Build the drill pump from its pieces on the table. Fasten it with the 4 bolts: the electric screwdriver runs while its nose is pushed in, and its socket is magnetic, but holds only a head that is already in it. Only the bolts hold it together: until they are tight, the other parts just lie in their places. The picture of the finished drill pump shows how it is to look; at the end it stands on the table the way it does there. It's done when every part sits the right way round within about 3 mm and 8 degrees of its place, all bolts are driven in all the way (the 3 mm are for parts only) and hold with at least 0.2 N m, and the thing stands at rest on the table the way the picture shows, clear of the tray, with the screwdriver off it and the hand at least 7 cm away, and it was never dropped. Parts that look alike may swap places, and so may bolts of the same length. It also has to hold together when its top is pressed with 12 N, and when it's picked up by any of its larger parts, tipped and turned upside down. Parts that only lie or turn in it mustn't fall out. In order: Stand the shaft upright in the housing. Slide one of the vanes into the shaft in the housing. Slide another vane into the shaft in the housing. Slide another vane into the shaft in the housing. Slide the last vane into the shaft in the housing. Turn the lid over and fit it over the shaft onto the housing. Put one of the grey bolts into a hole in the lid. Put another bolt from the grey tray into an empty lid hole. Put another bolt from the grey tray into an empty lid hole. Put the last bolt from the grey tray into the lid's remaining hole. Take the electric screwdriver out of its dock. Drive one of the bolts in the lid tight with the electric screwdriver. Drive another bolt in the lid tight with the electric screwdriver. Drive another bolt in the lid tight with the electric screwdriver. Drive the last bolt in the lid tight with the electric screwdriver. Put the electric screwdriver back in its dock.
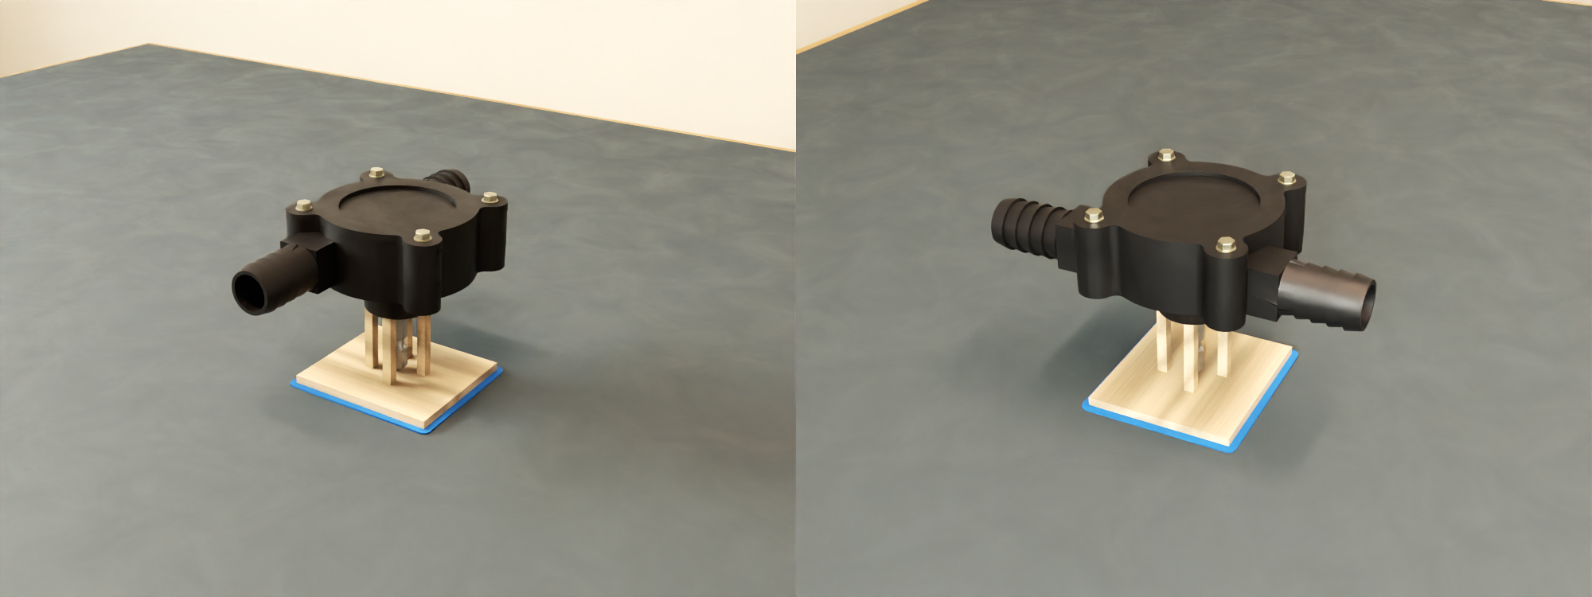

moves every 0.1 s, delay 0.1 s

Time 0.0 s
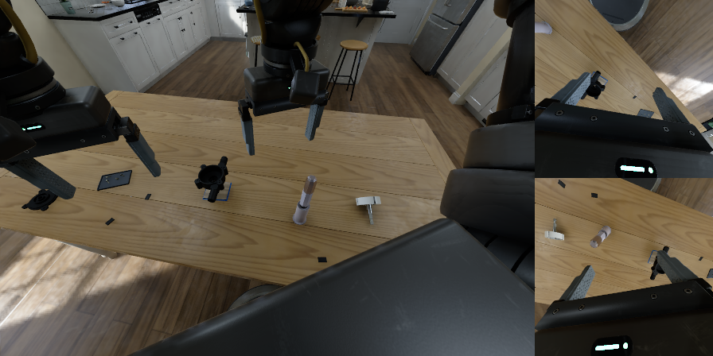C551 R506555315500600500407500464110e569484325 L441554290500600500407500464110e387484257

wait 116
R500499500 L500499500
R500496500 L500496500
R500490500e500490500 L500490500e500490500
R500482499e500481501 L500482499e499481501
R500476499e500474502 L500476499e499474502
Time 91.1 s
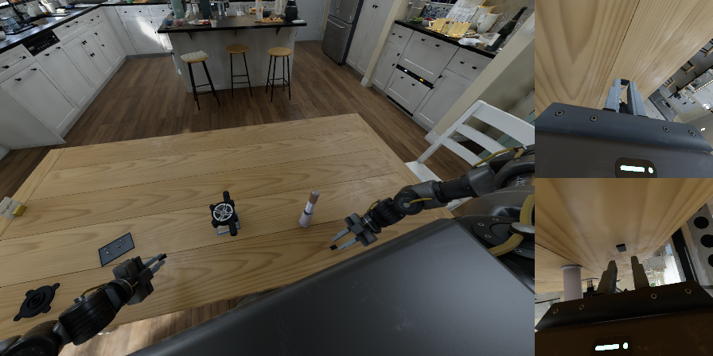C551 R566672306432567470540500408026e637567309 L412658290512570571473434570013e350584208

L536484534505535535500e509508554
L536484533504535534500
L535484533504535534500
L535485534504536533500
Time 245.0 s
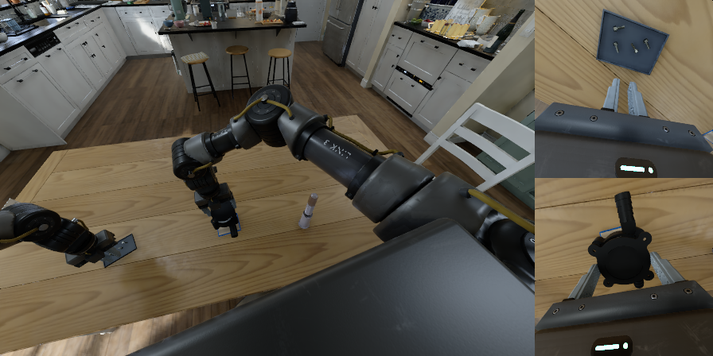C551 R456652331508600503595491531088e503553334 L361671292501600500574500568016e351562247

R500504500
R500504500
R500504501
R501504500
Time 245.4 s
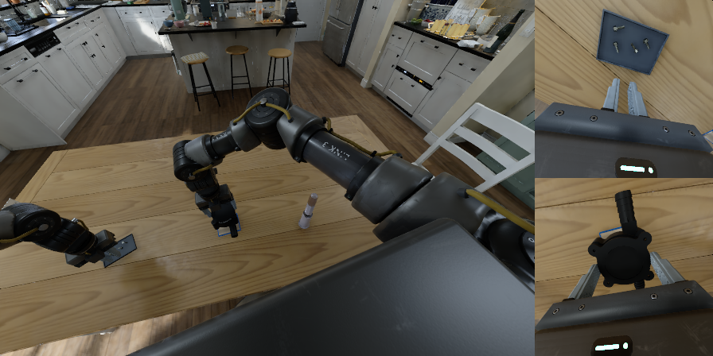C551 R456654331508600503595491531088e503555333 L361671292501600500574500568016e351562247

R501504500
R501503500
R500502500
R500502499
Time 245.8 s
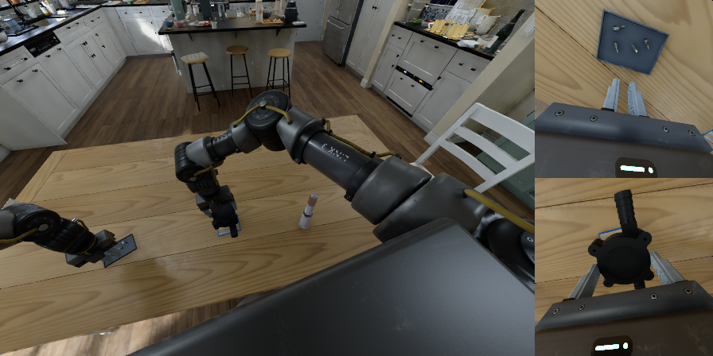C551 R456655331508600503595491531088e503556333 L361671292501600500574500568016e351562247

R499501499
R499501499
R499501499499500501500
R500501500499500503500
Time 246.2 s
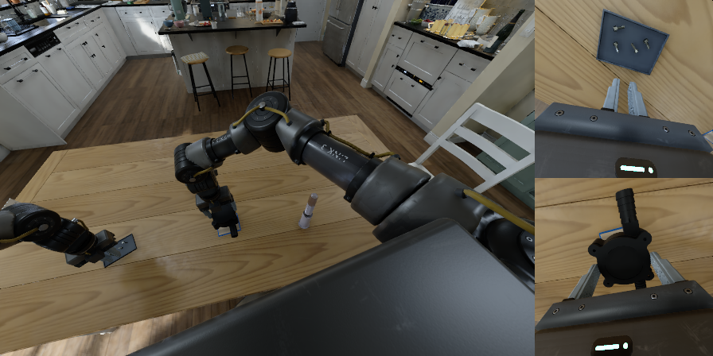C551 R456656331508600503595491531088e503556333 L361671292501600500574500568016e351562247

R500501500499500504500
R501501500498500505500
R501501500498500505500
R501501500499500504500
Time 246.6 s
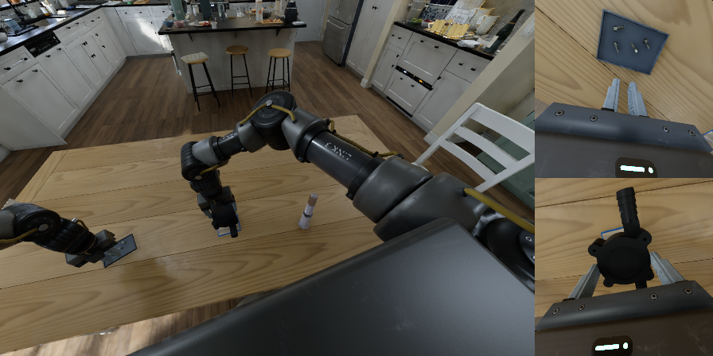C551 R456657331503600501595497531088e506557335 L361671292501600500574500568016e351562247

R501501500
R501502500
R500502500
R500502500
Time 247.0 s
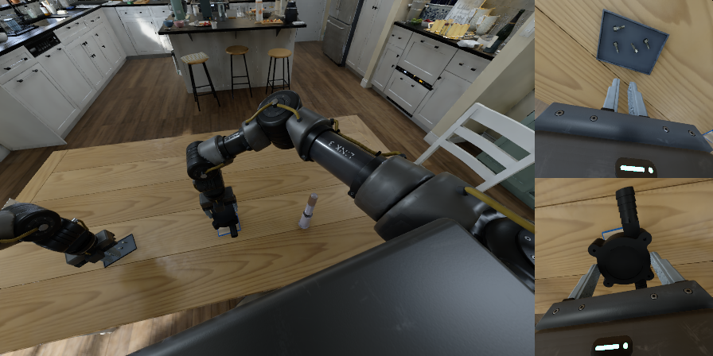C551 R456657331500600501595500531088e509557337 L361671292501600500574500568016e351562247

R501502500
R501503500
hold
R500500500500500500500
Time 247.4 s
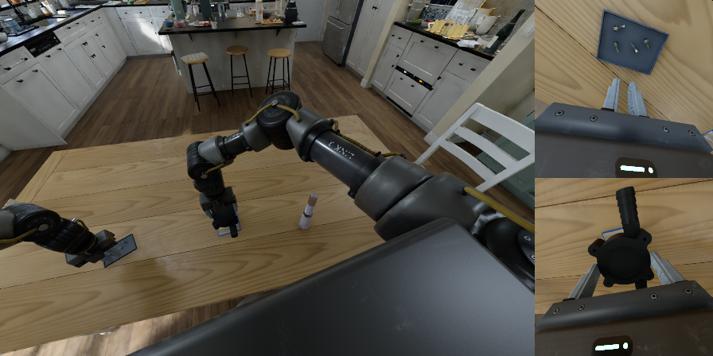C551 R456658331500600501595500531088e509558337 L361671292501600500574499568016e351562247

hold
hold
hold
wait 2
R501500500500500500514
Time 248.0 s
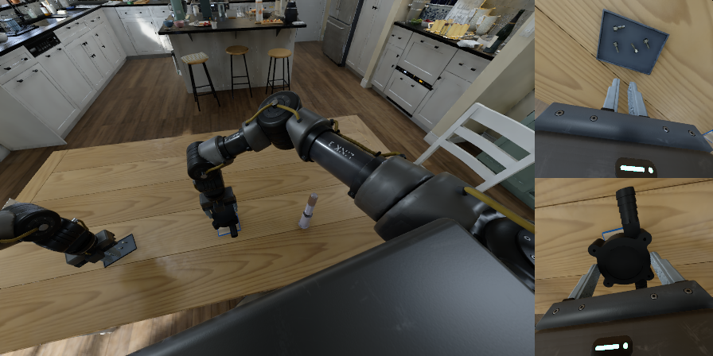C551 R456658331500600501595500531088e509558337 L361671292501600500574500568016e351562247

R501500500500500500512
hold
hold
hold
R500497499
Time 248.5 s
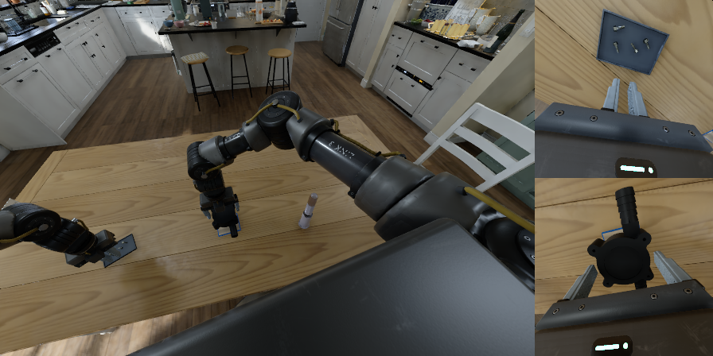C551 R456658331500600501595500531100e509558337 L361671292501600500574500568016e351562247

R500494499
R500487500
R501481501
R501481501
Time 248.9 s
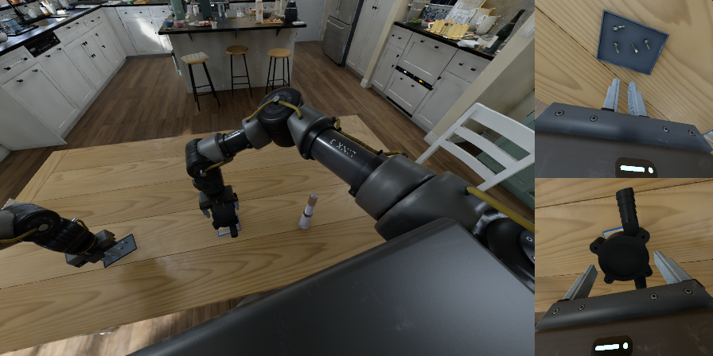C551 R456654331500600501595500531100e509556338 L361671292501600500574500568016e351562247

R500485500
R500491499
hold
hold
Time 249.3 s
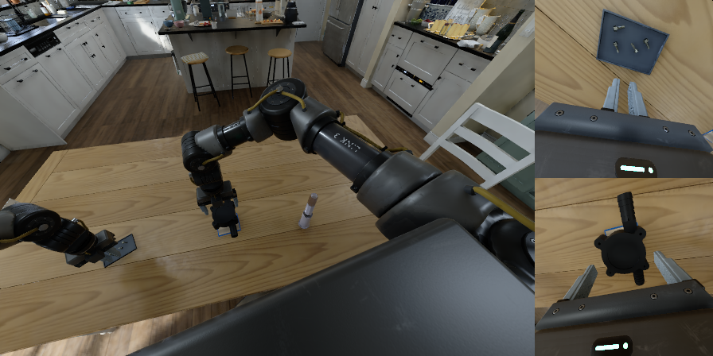C551 R456649331500600501595500531100e510552338 L361671292501600500574500568016e351562247

hold
hold
R500500500
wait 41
R502499500499501500460
R506497501
R512494502497503501500
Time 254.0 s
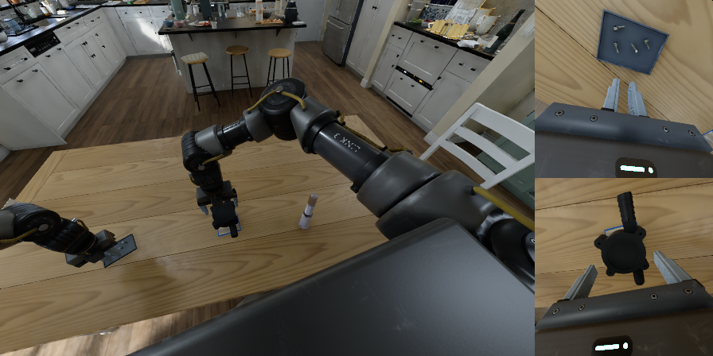C551 R457649331500600500595500531100e511552339 L361671292501600500574500568016e351562247

R520489504495505503500
R530484506493508504500
R539479507490510505500
R546476508488512505500
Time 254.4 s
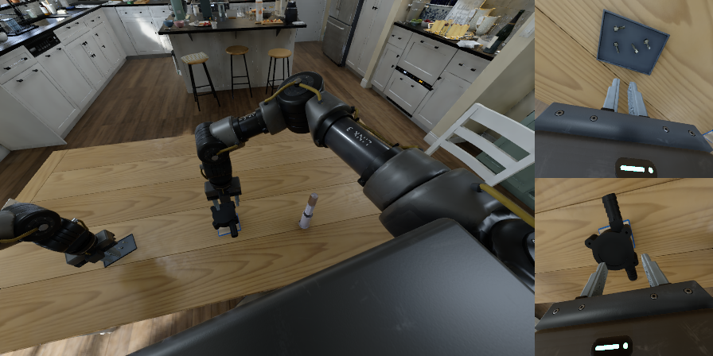C551 R464645332497600494597505524060e522550344 L361671292501600500574499568016e351562247

R550474508487512505500
R551475507486512504500e572491511
R551475507486512504500
R551477507485513503500
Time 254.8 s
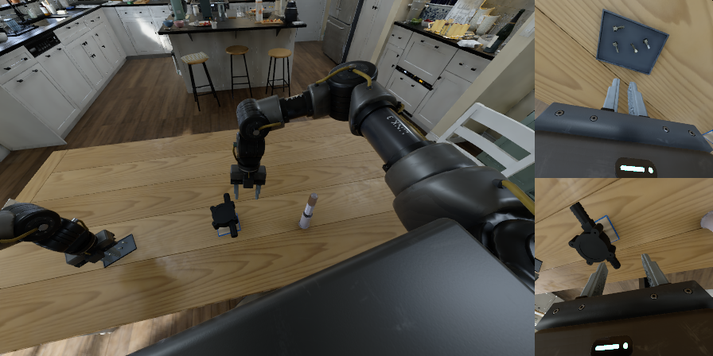C551 R483634336487597479599514506060e550547352 L361671292501600500574500568016e351561247

R550478508485512502500
R551480509484512502500
R550481509484512502500
R550483509484511501500e548496487
